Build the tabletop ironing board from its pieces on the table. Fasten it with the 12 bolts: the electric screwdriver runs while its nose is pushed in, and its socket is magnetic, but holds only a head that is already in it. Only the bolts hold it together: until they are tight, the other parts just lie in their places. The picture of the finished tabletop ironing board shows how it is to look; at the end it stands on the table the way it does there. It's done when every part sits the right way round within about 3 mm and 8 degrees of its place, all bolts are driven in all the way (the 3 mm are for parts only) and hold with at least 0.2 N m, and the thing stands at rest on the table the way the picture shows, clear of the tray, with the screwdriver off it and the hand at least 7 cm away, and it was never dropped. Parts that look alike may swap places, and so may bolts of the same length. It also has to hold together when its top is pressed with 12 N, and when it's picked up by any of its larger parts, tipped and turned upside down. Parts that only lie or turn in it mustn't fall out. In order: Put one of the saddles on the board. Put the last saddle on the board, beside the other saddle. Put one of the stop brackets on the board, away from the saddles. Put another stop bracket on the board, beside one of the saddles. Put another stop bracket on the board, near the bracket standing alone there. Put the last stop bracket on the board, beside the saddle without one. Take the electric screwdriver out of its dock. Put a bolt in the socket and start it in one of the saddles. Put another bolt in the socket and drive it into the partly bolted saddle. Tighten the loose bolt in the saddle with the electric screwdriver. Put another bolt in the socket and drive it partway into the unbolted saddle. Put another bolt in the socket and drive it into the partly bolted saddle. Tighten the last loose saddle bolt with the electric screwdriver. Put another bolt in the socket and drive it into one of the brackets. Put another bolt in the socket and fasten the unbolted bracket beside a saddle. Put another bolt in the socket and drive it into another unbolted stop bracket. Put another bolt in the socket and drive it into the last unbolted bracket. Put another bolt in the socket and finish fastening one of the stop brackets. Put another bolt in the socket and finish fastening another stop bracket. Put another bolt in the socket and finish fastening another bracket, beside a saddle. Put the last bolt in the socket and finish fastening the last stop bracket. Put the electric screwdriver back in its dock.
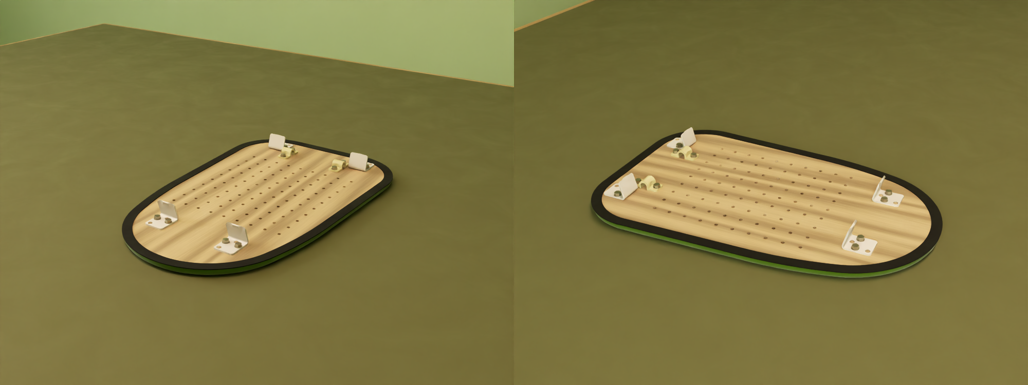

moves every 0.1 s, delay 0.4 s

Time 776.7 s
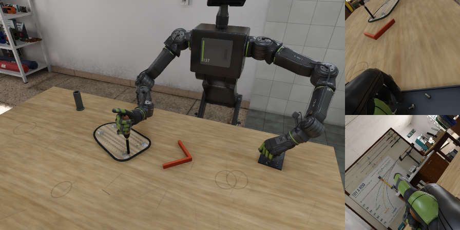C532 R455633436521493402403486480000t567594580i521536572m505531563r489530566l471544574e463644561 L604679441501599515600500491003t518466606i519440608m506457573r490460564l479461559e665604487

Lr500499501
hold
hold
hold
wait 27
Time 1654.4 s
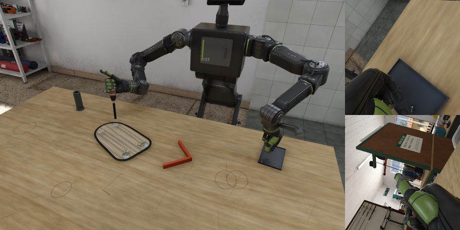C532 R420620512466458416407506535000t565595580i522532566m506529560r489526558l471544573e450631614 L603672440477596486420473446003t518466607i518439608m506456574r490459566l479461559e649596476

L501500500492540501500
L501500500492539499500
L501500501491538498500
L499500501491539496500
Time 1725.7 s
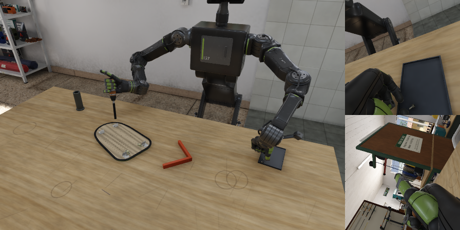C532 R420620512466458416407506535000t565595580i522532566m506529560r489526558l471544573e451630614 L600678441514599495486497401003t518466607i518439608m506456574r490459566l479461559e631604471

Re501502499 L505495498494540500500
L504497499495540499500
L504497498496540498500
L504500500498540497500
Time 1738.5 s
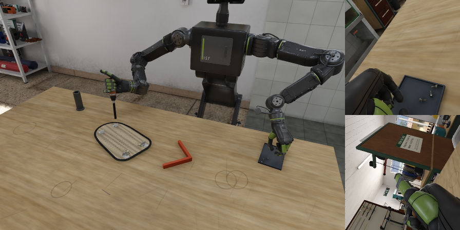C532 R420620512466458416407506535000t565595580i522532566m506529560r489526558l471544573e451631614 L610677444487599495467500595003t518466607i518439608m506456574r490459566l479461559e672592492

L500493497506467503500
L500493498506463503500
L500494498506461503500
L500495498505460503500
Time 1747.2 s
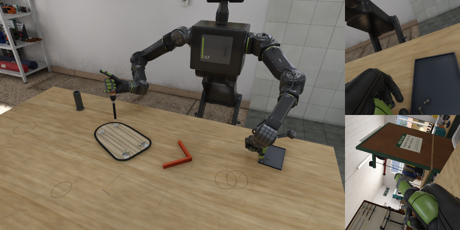C532 R420620512466458416407506535000t565595580i522532566m506529560r489526558l471544573e451630614 L593677441515599500497501400003t518466607i518439608m506456574r490459566l479461559e623605471

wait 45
L505500501
L512501501
L516502501
L516502501
L511502501
hold
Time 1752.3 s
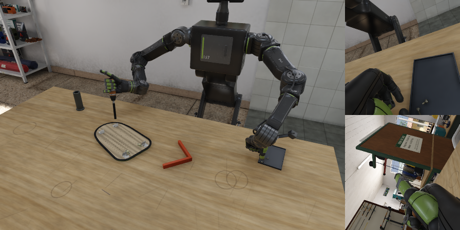C532 R420620512466458416407506535000t565595580i522532566m506529560r489526558l471544573e451630614 L595677441515599500497501400003t518466607i518439608m506456574r490459566l479461559e625605471

hold
hold
hold
hold
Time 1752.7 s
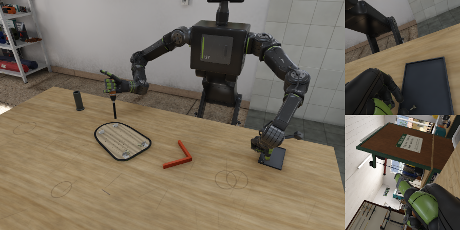C532 R420620512466458416407506535000t565595580i522532566m506529560r489526558l471544573e451630614 L599678441515599500497501400003t518466607i518439608m506456574r490459566l479461559e628605471

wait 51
L498498501
L490497501
L483496500
L481495500
L484496500
hold
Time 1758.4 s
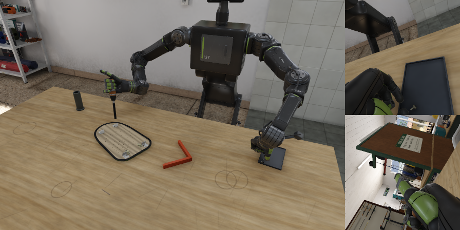C532 R420620512466458416407506535000t565595580i522532566m506529560r489526558l471544573e451630614 L598678441515599500497501400003t518466607i518439608m506456574r490459566l479461559e627605471

L499499501
hold
hold
hold
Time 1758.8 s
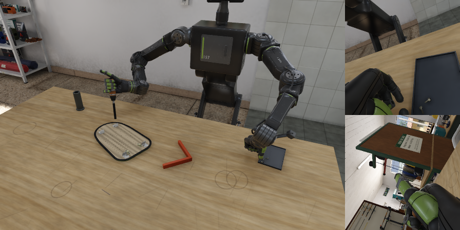C532 R420621512466458416407506535000t565595580i522532566m506529560r489526558l471544573e451630614 L590677441515599500497501400003t518466607i518439608m506456574r490459566l479461559e622605470

hold
hold
hold
hold
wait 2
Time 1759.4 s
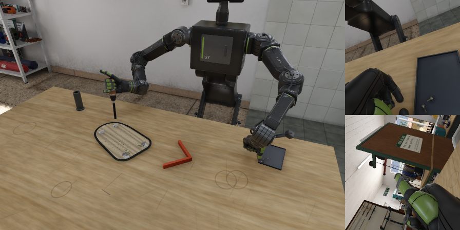C532 R420620512466458416407506535000t565595580i522532566m506529560r489526558l471544573e451630614 L590677441515599500497501400003t518466607i518439608m506456574r490459566l479461559e622605470

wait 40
L505500501
L513502501
L520503501
L521503501
L517502501
hold
hold
L500499500
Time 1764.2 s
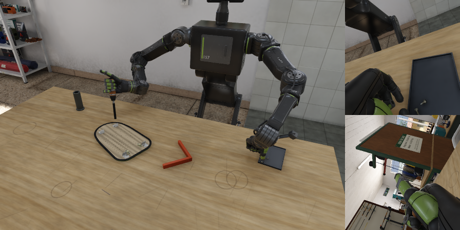C532 R420620512466458416407506535000t565595580i522532566m506529560r489526558l471544573e451630614 L596678441515599500497501400003t518466607i518439608m506456574r490459566l479461559e627605471

hold
hold
L501499501
hold
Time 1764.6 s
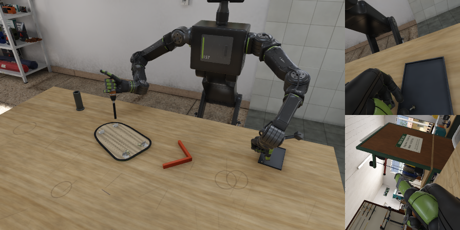C532 R420620512466458416407506535000t565595580i522532566m506529560r489526558l471544573e451630614 L599678441514599500497501400003t518466607i518439608m506456574r490459566l479461559e628606471

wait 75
L501498501499502500500
L502496500497508502500
L504493500495515504500
L506490500493523507500
L507488500491530508500
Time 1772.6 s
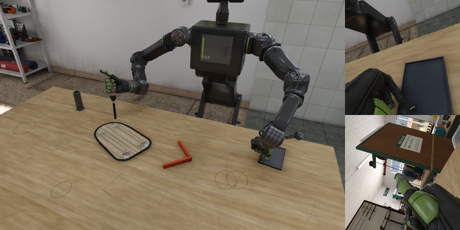C532 R420620512466458416407506535000t565595580i522532566m506529560r489526558l471544573e451630614 L599678441515599500496500400003t518466607i518439608m506456574r490459566l479461559e628605471

L507488499490534509500
L506490499491536508500
L506493499492537507500
L506496499493537505500
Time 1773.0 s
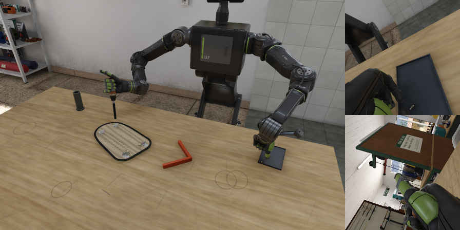C532 R420620512466458416407506535000t565595580i522532566m506529560r489526558l471544573e451630614 L601675440503599487465489407003t518466607i518440608m506456574r490459566l479461559e637601472

L506498499493537504500
L505498499494537503500e519491509
L504498499494537502500
L503499499494538501500
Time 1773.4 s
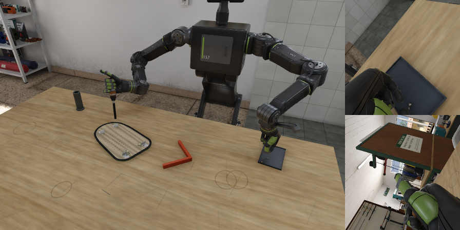C532 R420620512466458416407506535000t565595580i522532566m506529560r489526558l471544573e451630614 L602672439482596479424473441003t518466607i518439608m506456574r490459566l479461559e647596475

L502500500495538500500
L501500500495538499500
L501500500494538498500
L501500501493537496500
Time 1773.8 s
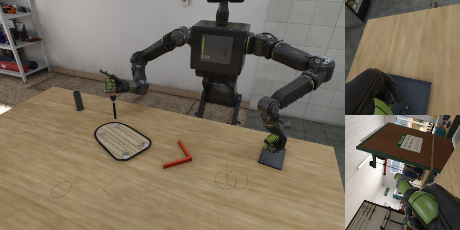C532 R420620512466458416407506535000t565595580i522532566m506529560r489526558l471544573e451630614 L603672438468594485406467493003t518466607i518439608m506456574r490459566l479461559e656593479

L500500502493537495500
L499500502493537495500e513496511
L499499502493537494500
L499498503492537493500
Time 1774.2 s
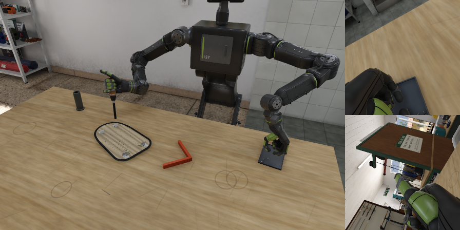C532 R420620512466458416407506535000t565595580i522532566m506529560r489526558l471544573e451630614 L603672439466594496417472548003t518466607i518440608m506456574r490459566l479461559e663593484

L499498504491536493500
L499498504491534493500
L499504504492532493500
L499510504493525494500
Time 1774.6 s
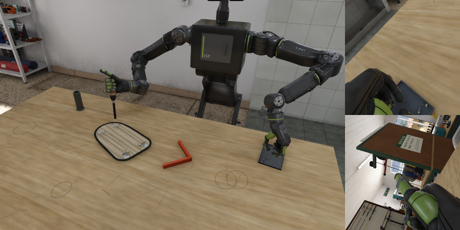C532 R420620512466458416407506535000t565595580i522532566m506529560r489526558l471544573e452629614 L603672440475597503454485587003t518466607i518440608m506456574r490459566l479461559e668592489

L499516502496513497500
L500515500
L500508500
hold
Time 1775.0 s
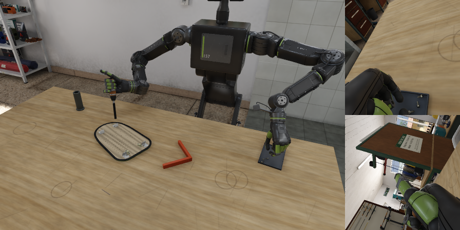C532 R420620512466458416407506535000t565595580i522532566m506529560r489526558l471544573e452629614 L602674441485599500497499600003t518466607i518440608m506456574r490459566l479461559e672592493

hold
hold
hold
hold
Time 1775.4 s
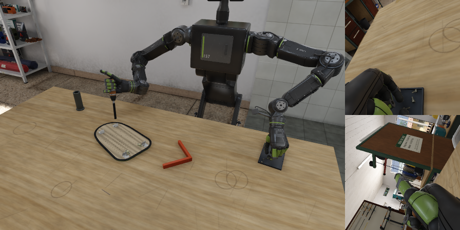C532 R420620512466458416407506535000t565595580i522532566m506529560r489526558l471544573e452629614 L602678441486599500501500600003t518466607i518439608m506456574r490459566l479461559e671594492

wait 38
L501499500
L508498501
L517496502
L521495502
L520494501
L513496501
hold
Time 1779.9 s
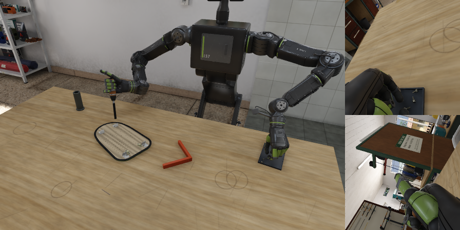C532 R420620512466458416407506535000t565595580i522532566m506529560r489526558l471544573e452629614 L604678441486599500500500600003t518466607i518440608m506456574r490459566l479461559e674593494

hold
hold
hold
hold
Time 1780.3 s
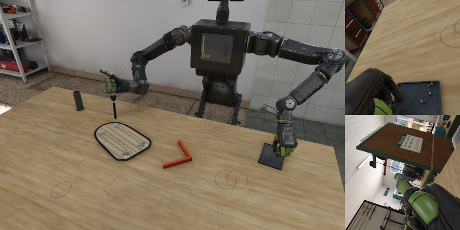C532 R420620512466458416407506535000t565595580i522532566m506529560r489526558l471544573e452629614 L611676441486599500500500600003t518466607i518439608m506456574r490459566l479461559e677592498

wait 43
L500498500500499501500
L500497500502494501500
L500496500504487502500
L500495499507478504500
L501494498509471505500
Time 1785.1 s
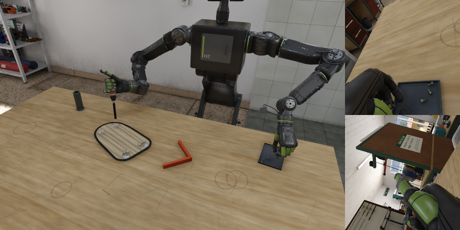C532 R420620512466458416407506535000t565595580i522532566m506529560r489526558l471544573e452629614 L611677441486599500500500600003t518466607i518440608m506456574r490459566l479461559e677592498

L501492497510467505500
L500492498511465505500
L500494499510464505500e485497484
L501495499509464504500
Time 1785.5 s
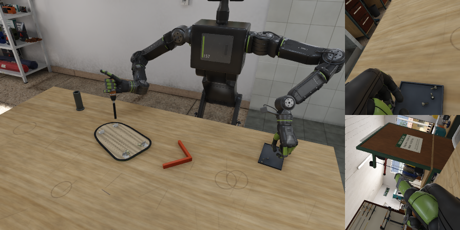C532 R420620512466458416407506535000t565595580i522532566m506529560r489526558l471544573e452629614 L611675441481598503476492597003t518466607i518440608m506456574r490459566l479461559e675592495

L500496499507463502500
L499498500507463501500
L498499501506463500500
L498499502506462500500
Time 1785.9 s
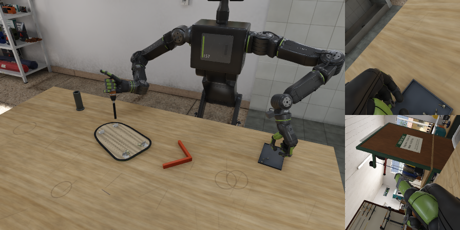C532 R420620512466458416407506535000t565595580i522532566m506529560r489526558l471544573e452629614 L611672440471596505432476569003t518466607i518439608m506456574r490459566l479461559e669591489

L497499502505462499500e479502485
L496499502505462497500
L495499501504463496500
L495501502504463496500
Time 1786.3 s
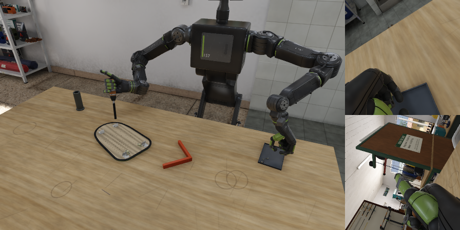C532 R420620512466458416407506535000t565595580i522532566m506529560r489526558l471544573e452629614 L610672439469595497407470520003t518466607i518439608m506456574r490459566l479461559e661593483

L495500501504462495500
L494500501504462494500
L493500501505463493500
L491499501505464493500
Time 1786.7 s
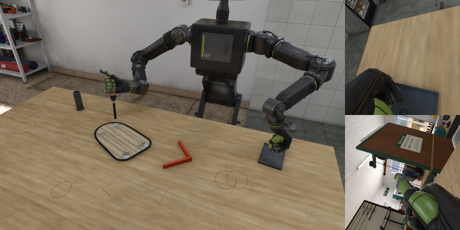C532 R420620512466458416407506535000t565595580i522532566m506529560r489526558l471544573e452629614 L608672439477597488410474465003t518466607i518439608m506456574r490459566l479461559e651595478

L490498501506464492500
L490498502506464491500
L491503501506467491500
L493509501505472493500
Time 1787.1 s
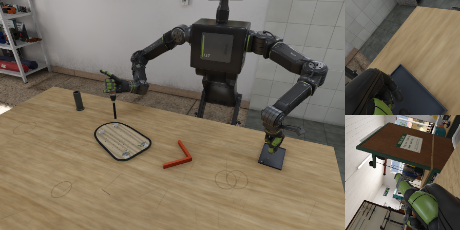C532 R420620512466458416407506535000t565595580i522532566m506529560r489526558l471544573e452629614 L606672440494599486441486420003t518466607i518440608m506456574r490459566l479461559e641599474

L496514501503483496500
L500515500
L501510500
L501503501
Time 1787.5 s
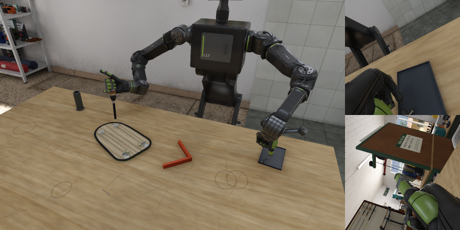C532 R420620512466458416407506535000t565595580i522532566m506529560r489526558l471544573e452629614 L602673440512599497487499401003t518466607i518440608m506456574r490459566l479461559e631603472

hold
hold
L501499500
hold
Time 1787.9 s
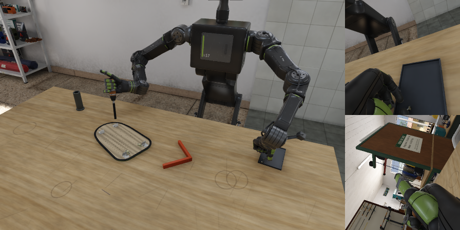C532 R420620512466458416407506535000t565595580i522532566m506529560r489526558l471544573e452629614 L601678441515599500497501400003t518466607i518440608m506456574r490459566l479461559e628606472

hold
hold
hold
hold
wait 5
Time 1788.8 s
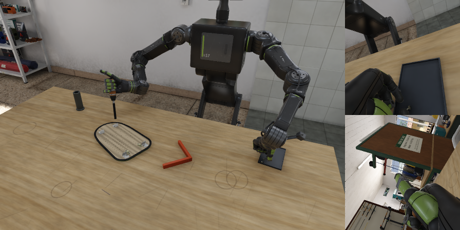C532 R420620512466458416407506535000t565595580i522532566m506529560r489526558l471544573e452629614 L601679441515599500497500400003t518466607i518440608m506456574r490459566l479461559e628606472

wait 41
L499499501
L491498501
L483496501
L481495501
L484495501
L491497501
hold
hold
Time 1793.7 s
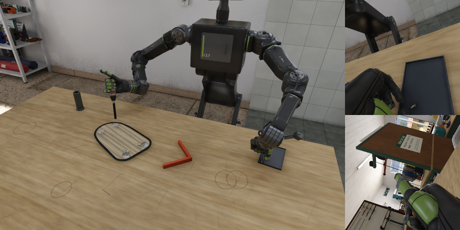C532 R420620512466458416407506535000t565595580i522532566m506529560r489526558l471544573e452629614 L596678441515599500496500400003t518466607i518440608m506456574r490459566l479461559e624606471

L502499500
hold
hold
hold
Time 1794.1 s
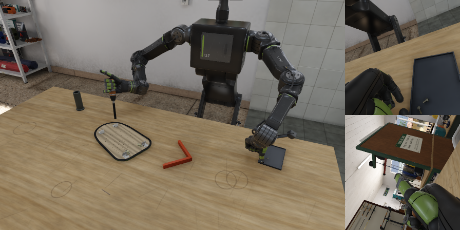C532 R420620512466458416407506535000t565595580i522532566m506529560r489526558l471544573e452629614 L593677441515599500496500400003t518466607i518440608m506456574r490459566l479461559e623606471

hold
hold
hold
hold
hold
L501499501
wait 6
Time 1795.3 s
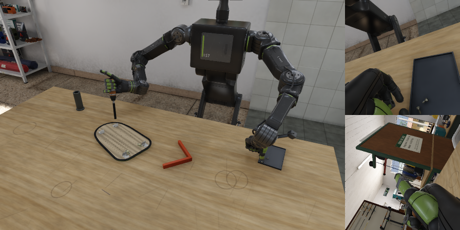C532 R420620512466458416407506535000t565595580i522532566m506529560r489526558l471544573e452629614 L593677441515599500497500400003t518466607i518440608m506456574r490459566l479461559e623606471

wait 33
L502498501
L509495501
L515495501
L516503501
L514511500
L508509500
L503502501
hold
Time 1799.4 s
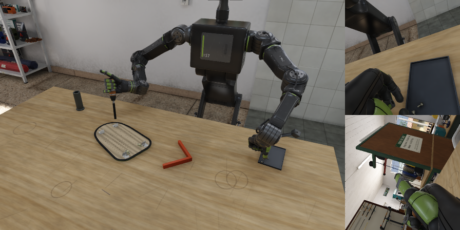C532 R420620512466458416407506535000t565595580i522532566m506529560r489526558l471544573e452629614 L597677441515599500497500400003t518466607i518440608m506456574r490459566l479461559e627605472

hold
hold
hold
hold
